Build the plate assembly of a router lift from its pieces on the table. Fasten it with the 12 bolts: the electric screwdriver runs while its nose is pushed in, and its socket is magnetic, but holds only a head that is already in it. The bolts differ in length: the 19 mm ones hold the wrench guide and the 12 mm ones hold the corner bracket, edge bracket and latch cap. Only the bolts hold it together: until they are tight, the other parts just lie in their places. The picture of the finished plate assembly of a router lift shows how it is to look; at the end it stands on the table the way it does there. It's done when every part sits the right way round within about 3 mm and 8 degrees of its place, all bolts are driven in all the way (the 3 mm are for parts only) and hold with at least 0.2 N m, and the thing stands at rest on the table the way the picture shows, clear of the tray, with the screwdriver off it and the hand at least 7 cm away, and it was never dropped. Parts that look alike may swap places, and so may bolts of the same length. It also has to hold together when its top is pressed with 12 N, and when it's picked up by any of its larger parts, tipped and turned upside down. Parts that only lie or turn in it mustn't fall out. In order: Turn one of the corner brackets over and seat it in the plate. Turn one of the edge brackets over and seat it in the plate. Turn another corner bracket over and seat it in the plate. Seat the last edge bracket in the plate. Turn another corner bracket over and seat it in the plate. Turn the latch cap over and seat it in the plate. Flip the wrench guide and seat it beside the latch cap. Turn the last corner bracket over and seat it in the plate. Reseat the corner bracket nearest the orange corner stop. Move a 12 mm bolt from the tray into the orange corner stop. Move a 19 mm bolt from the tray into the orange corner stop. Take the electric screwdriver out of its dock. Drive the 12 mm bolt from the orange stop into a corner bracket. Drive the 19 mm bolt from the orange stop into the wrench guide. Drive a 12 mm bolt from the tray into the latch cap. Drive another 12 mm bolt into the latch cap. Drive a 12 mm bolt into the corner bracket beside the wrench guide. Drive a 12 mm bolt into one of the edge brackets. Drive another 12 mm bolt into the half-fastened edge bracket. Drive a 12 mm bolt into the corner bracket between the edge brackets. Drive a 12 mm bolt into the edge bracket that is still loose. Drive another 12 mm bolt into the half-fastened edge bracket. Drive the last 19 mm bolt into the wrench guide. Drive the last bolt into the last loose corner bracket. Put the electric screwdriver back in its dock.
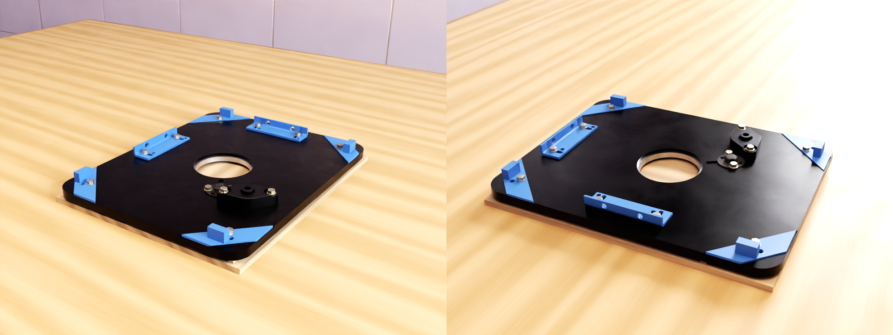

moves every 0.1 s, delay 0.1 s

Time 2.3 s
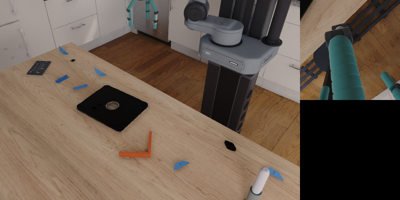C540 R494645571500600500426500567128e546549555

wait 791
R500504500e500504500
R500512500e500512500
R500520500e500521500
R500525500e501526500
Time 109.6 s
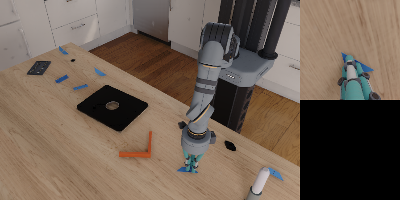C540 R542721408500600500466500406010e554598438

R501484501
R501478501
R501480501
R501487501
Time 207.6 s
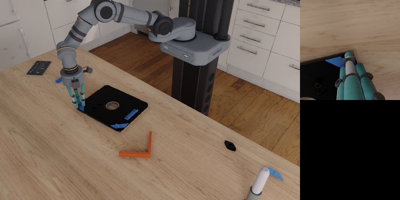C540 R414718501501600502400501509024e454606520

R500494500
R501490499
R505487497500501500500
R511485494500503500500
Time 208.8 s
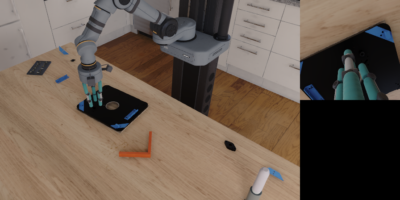C540 R440705487499600501405499531034e473589511

R545500476500511500500
R546503476500511500500
R545505476500511499500
R543507476500510499500
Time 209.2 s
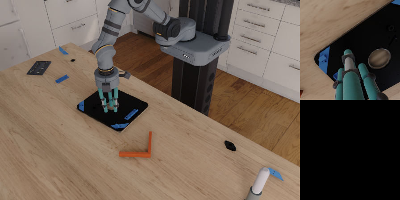C540 R461705476499600501413499549034e489585501

R541507478500510500500
R538506481500509500500
R530504485499507500500
R520503489499505499500
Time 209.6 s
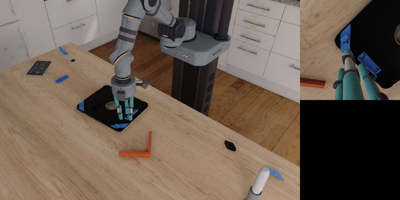C540 R477707467499600501420499559034e497586495

R510501494
R505500497500501500500
hold
R500500500
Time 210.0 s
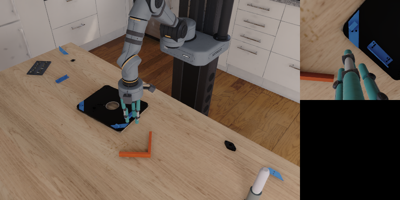C540 R483708464500600501423499563034e501586492

hold
hold
B500499500
B500494500
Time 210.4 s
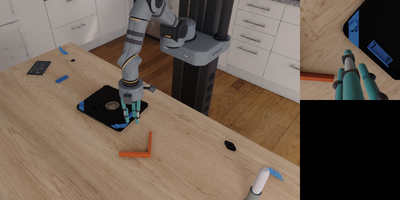C540 R483708464499600501423499563034e501586492

B500487500
B500479500
B500471500
B500464500
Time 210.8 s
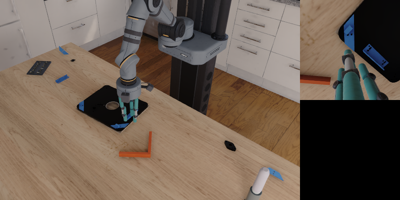C540 R478708468499600501423499563034e495586498

B500458500
B500453500
B500447500
B500442500
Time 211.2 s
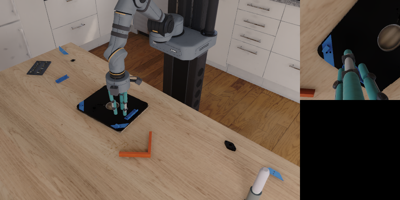C540 R464708481499600501423499563034e480586511

B500438500
B500434501
B500431501
B500429500
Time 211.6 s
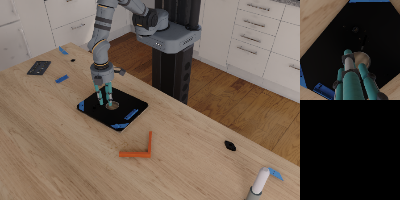C540 R444708499499600501422499563034e460586530

B500427500
B499427500
B499428500
B500430500
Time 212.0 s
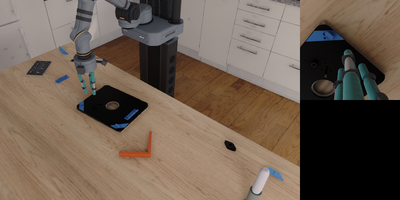C540 R421708521500600501423499563034e436586552

B500430500
B500433500
B500436500
B500440500
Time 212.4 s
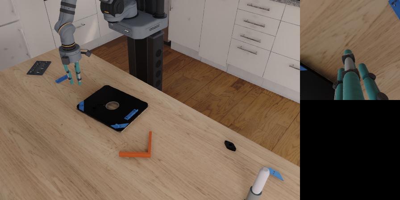C540 R399708541500600501423499563034e415586571

B500445500
B500451501
B500457501
B500462500
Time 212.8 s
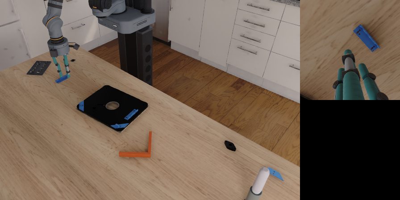C540 R382708556500600501422499563034e399586586

B500469500
B500477500
B500485500
B500492500
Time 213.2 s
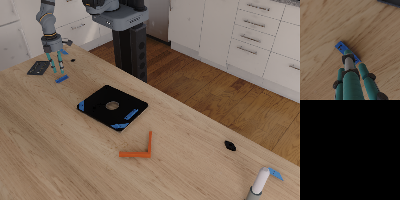C540 R373708564500600501422499563034e391586593

hold
hold
hold
hold
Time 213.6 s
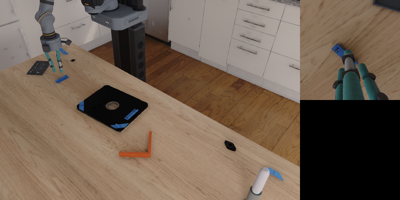C540 R372708565499600501422499563034e391586593

hold
hold
hold
hold
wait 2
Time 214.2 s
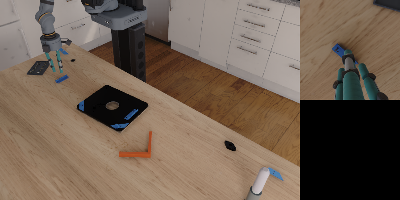C540 R372708565499600501422499563034e391586593

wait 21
R500500500500500500486
R500505500
R500510500
R500518501
R500524501499500500500
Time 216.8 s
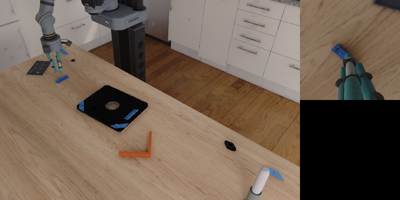C540 R372710565500600501422499563019e390587592

R500524501
R500519500
R500512500
R500507500
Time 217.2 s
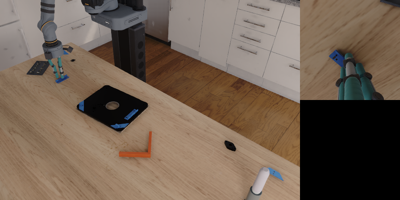C540 R372721565500600500422500563020e387594588

hold
R500501500
R500500500500500500487
hold
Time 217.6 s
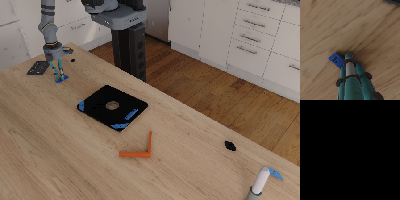C540 R372722565500600500422500563020e387595587

hold
hold
hold
R500497500
